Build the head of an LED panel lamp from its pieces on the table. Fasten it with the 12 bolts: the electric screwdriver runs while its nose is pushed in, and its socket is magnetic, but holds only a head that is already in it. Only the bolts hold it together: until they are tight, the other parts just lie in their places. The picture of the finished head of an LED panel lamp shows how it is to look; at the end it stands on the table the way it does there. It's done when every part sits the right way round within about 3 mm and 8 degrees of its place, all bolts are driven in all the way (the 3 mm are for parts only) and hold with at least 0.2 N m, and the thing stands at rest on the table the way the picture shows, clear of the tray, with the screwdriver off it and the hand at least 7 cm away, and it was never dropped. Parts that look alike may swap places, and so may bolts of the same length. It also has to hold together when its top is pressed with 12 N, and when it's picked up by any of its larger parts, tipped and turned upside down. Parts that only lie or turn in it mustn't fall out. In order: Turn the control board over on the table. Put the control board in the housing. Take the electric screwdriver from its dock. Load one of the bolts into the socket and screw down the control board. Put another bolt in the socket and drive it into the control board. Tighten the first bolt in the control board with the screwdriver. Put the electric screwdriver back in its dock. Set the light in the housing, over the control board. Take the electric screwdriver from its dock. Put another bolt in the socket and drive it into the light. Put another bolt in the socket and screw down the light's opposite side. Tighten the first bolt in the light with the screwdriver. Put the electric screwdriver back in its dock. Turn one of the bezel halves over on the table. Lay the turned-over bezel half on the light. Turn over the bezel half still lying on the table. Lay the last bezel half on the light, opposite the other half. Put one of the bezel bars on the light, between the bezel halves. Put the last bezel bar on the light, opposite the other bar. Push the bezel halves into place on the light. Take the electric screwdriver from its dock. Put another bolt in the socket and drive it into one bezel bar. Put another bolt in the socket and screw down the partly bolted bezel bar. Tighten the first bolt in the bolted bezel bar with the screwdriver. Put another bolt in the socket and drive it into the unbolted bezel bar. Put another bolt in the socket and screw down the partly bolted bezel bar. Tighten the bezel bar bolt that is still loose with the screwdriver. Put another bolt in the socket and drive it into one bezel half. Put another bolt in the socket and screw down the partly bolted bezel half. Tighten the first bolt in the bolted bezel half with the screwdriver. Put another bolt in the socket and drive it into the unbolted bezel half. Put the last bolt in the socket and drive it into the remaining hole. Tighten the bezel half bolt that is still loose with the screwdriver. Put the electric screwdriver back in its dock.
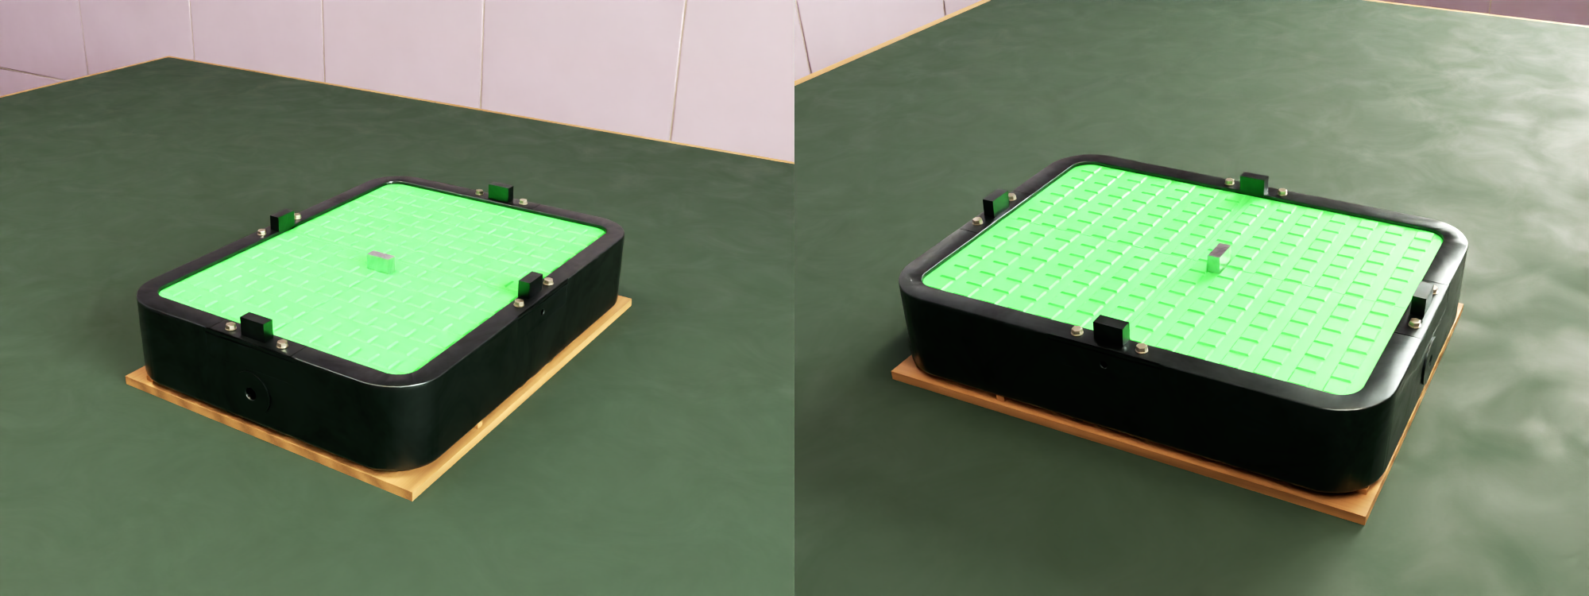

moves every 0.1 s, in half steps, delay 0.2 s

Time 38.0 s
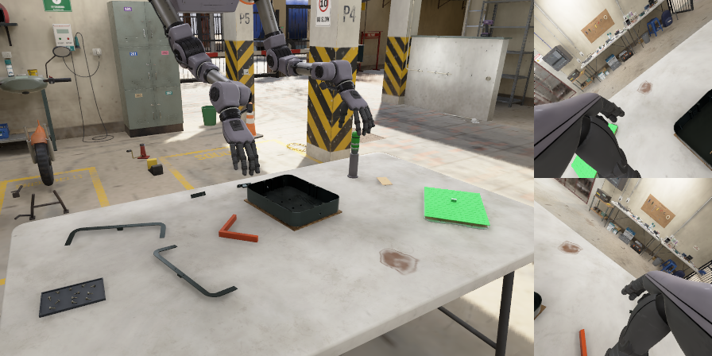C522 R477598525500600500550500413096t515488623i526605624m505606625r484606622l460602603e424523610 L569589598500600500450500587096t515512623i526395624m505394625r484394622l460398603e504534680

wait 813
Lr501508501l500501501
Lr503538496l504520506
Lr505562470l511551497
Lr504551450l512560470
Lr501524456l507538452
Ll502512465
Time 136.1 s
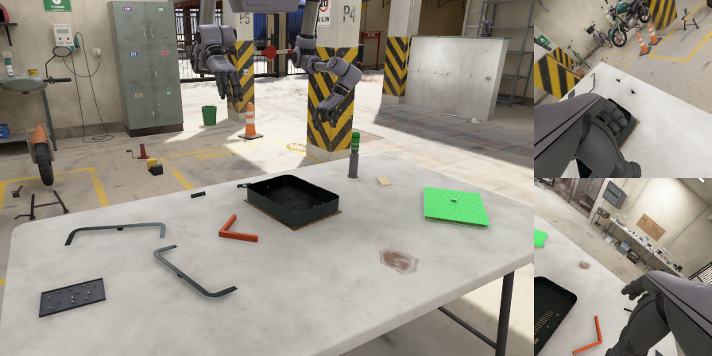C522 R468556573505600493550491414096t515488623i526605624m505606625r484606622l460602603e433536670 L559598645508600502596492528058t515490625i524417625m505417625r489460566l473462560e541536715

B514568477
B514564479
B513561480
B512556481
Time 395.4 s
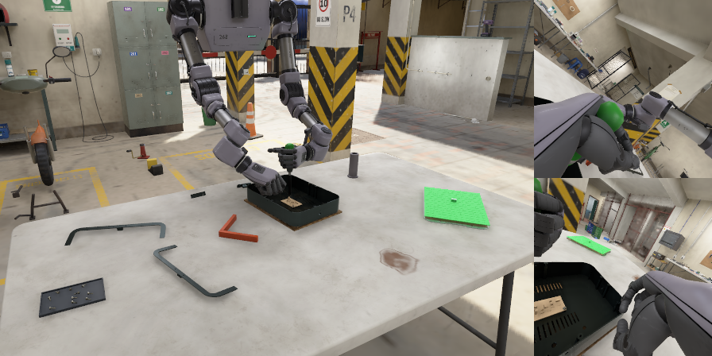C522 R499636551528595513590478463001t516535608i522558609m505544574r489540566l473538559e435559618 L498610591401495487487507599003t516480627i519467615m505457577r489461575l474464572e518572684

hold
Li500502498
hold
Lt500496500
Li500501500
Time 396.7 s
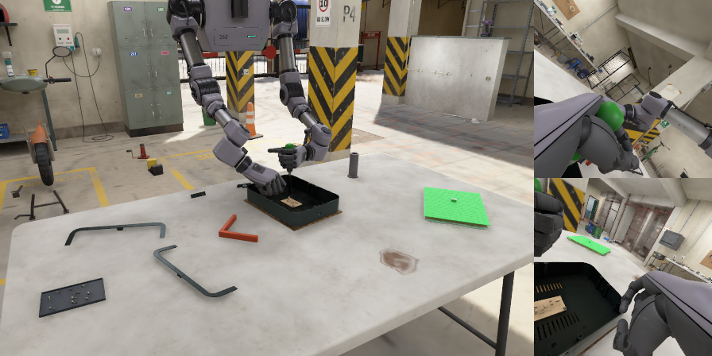C522 R499636551528595513590478463001t516535608i522558609m505544574r489540566l473538559e435559618 L498610591401495487487507599004t515480627i519467615m505457577r489461575l474464572e518572684

Li500502498 B500498503
hold
hold
Li500501500
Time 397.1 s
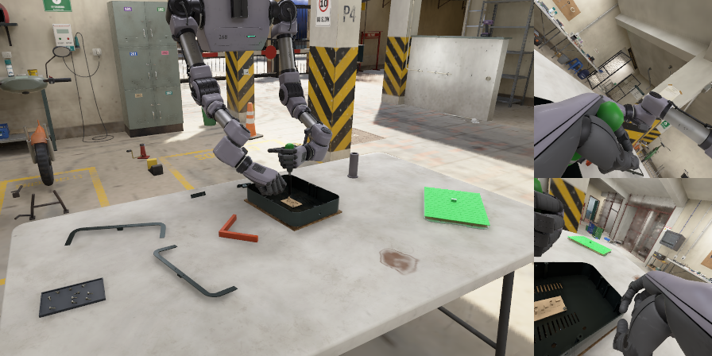C522 R499636551528595513591478464001t516535608i522558609m505544574r489540566l473538559e435559618 L498610591401495487486507599003t515480627i519467614m505457577r489461575l474464572e518572685

hold
hold
hold
Lt501496500i500502498
hold
Li500502499
Lt500496500i500501500
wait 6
Li500502498
hold
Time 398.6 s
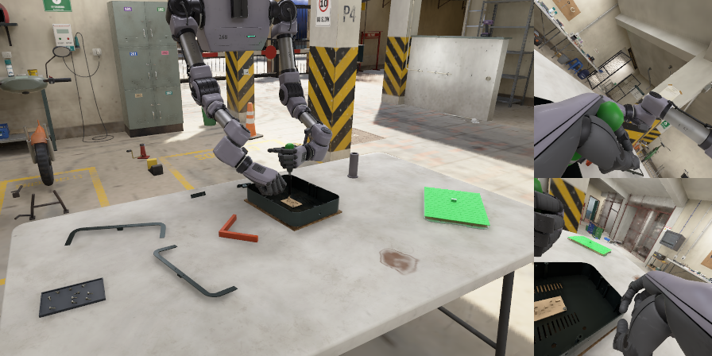C522 R499636551528595513591478464001t516535608i522558609m505544574r489540566l473538559e435559618 L498610591401495487486507599004t516481627i519467615m505457577r489461575l474464572e518572685

Li500502499
Li500501500
hold
Lt499496500
hold
hold
hold
Lt500495500
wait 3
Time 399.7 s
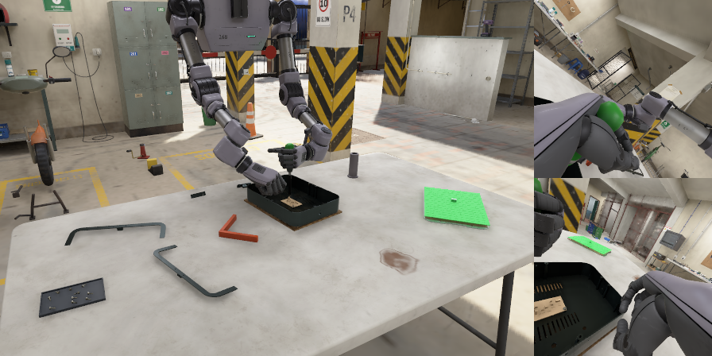C522 R499636551528595513591478464001t516535608i522558609m505544574r489540566l473538559e435559618 L498610591401495487486507599004t515481627i519467615m505457577r489461575l474464572e518572685

hold
hold
hold
Lt501496500
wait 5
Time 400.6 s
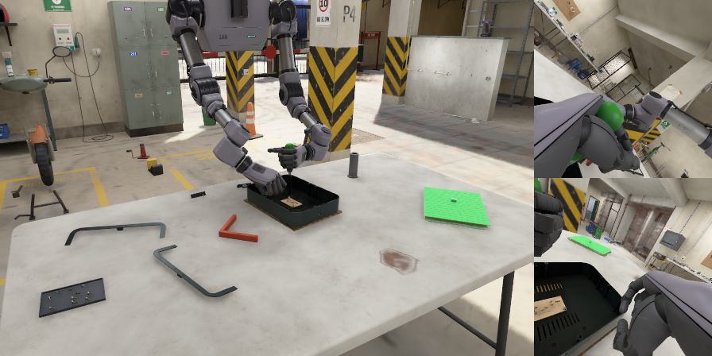C522 R499636551528595513591478464001t516535608i522558609m505544574r489540566l473538559e435559618 L498610591401495487486507599004t516481627i519467615m505457577r489461575l474464572e518572685

Lt500495500
hold
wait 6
R500502500 L500502500
R500506500e500506500 L500506500e500506500
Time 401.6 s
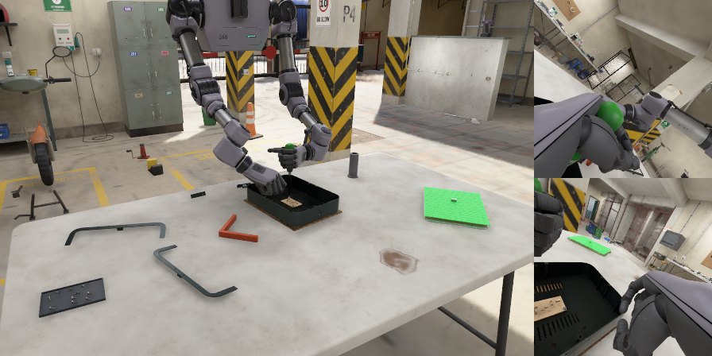C522 R499636551528595513591478464001t516535608i522558609m505544574r489540566l473538559e435559618 L498610591401495487486507599004t516481627i519467615m505457577r489461575l474464572e518572685

R500510500e500512500 L500508500e500512500
R500510500e500512500 L500508500
hold
L500502498t499495500
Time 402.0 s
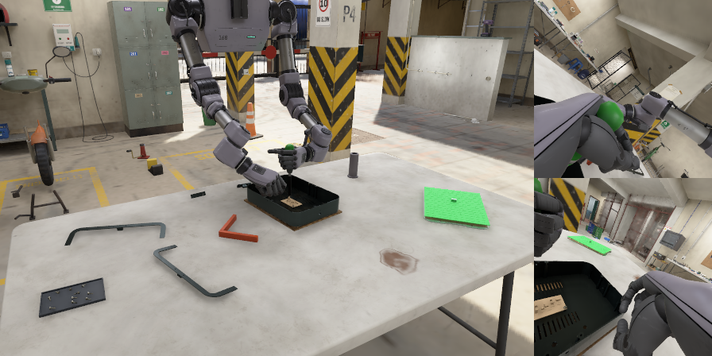C522 R499637551528595513591478464001t516535608i522558609m505544574r489540566l473538559e435560618 L498611591401495487486507599004t516481627i519467615m505457577r489461575l474464572e518574685

L500500498
hold
Lt500495500
hold
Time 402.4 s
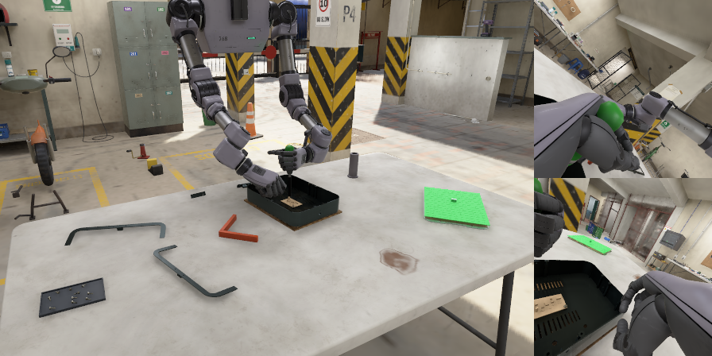C522 R499637551528595513591478464001t516535608i522558609m505544574r489540566l473538559e435561618 L498612591401495487486507599005t515481627i519467615m505457577r489461575l474464572e518574684

hold
hold
hold
Lt501495500
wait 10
R500502498 L500500500
R500506498e500506500 L500504500e500508502
R500508500 L500508500
Re499510504 L500506500
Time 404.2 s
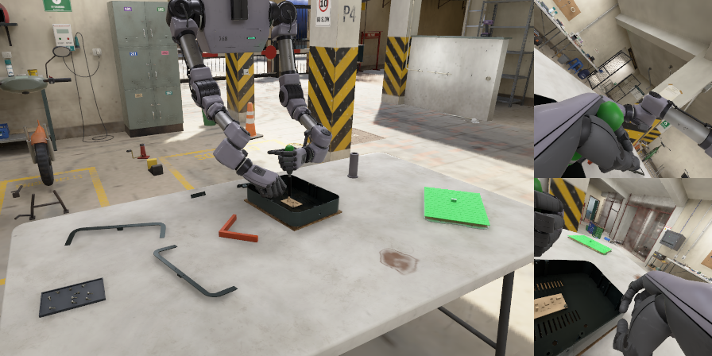C522 R499638551528595513591478464001t516535608i522558609m505544574r489540566l473538559e435561617 L498612591401495487486507599005t516482627i519467615m505457577r489461575l474464572e518574684

hold
hold
hold
hold
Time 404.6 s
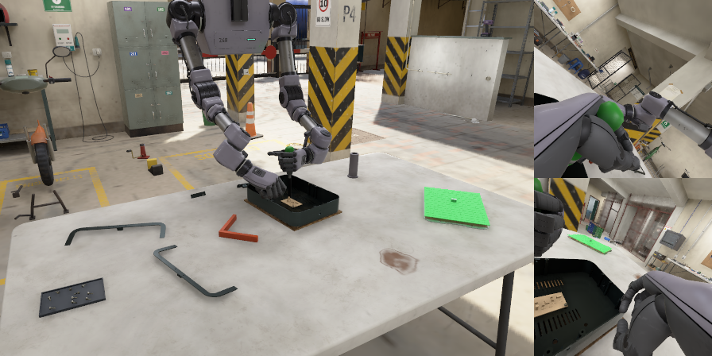C522 R499639551528595513591478464001t516535608i522558609m505544574r489540566l473538559e435562618 L497613591401495487486507599005t516482627i519467615m505457577r489461575l474464572e517575685

hold
hold
hold
Lt500495500
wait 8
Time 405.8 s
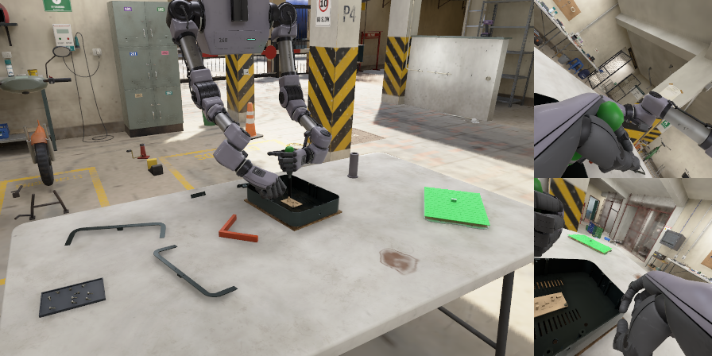C522 R499639551528595513591478464001t516535608i522558609m505544574r489540566l473538559e435562618 L497613591401495487486507599005t516482627i519467615m505457577r489461575l474464572e517575685

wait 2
R500502500
R500506500e500506500 L502506500e502506499
R500508498 L502508500
Re500508500 L502508500
hold
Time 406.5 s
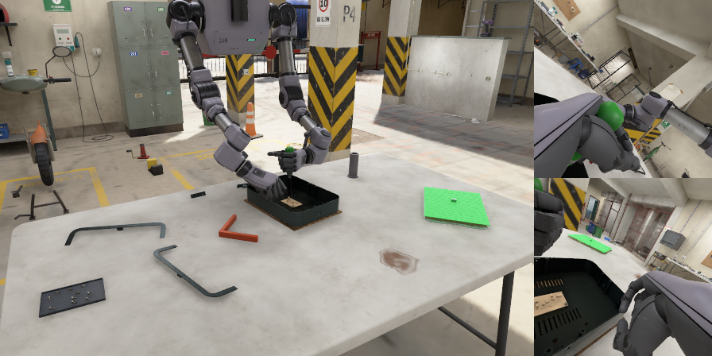C522 R499640551528595513591479464001t516535608i522558609m505544574r489540566l473538559e435562617 L498613591401495487486507599005t516482627i519467615m505457577r489461575l474464572e517576685

hold
Lt499495500
hold
hold
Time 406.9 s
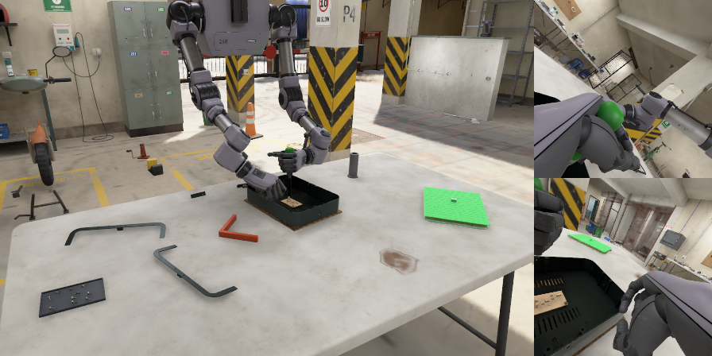C522 R499640551528595513591478464001t516535608i522558609m505544574r489540566l473538559e435563618 L498614590401496486486507599005t516482627i519467615m505457577r489461575l474464572e517577685

hold
hold
hold
hold
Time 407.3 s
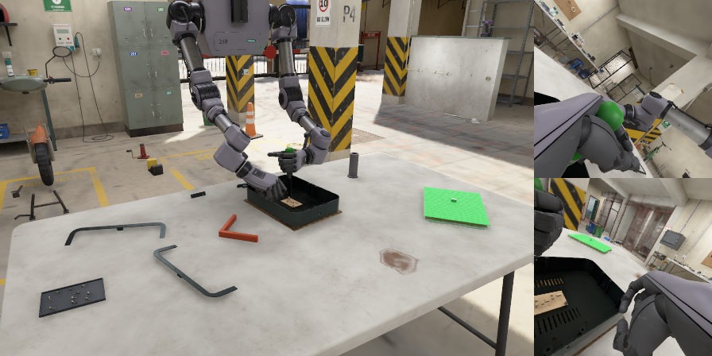C522 R499640551528595513591478464001t516535608i522558609m505544574r489540566l473538559e435563618 L498614590401496486486507599005t515482627i519467615m505457577r489461575l474464572e517577685

hold
hold
hold
hold
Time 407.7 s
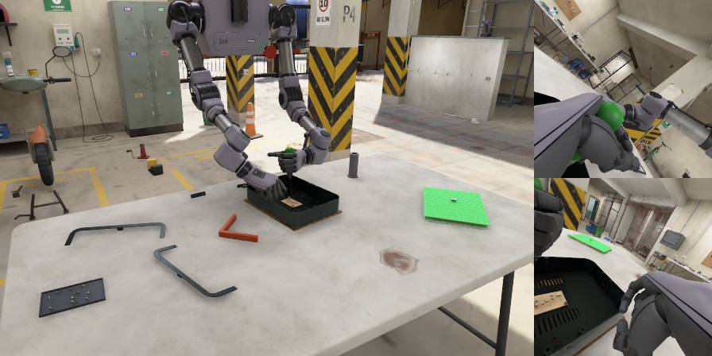C522 R499640551528595513591478464001t516535608i522558609m505544574r489540566l473538559e435563618 L498614590401496486486507599005t515482627i519467615m505457577r489461575l474464572e517577685

hold
hold
hold
Lt500494499
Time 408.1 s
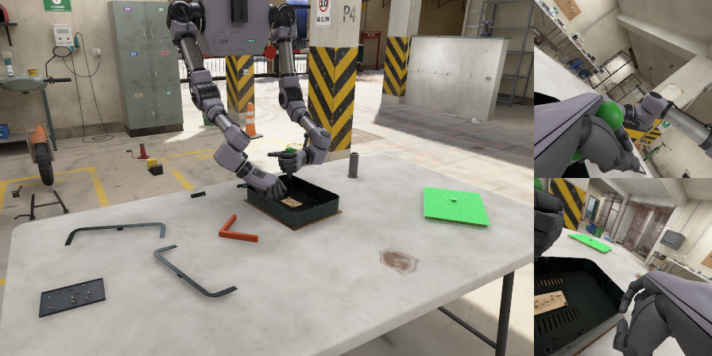C522 R499640551528595513591478464001t516535608i522558609m505544574r489540566l473538559e435563618 L498614590401496486486507599005t515482627i519467615m505457577r489461575l474464572e517577685

hold
L501504502
Lt500497500
L502506500
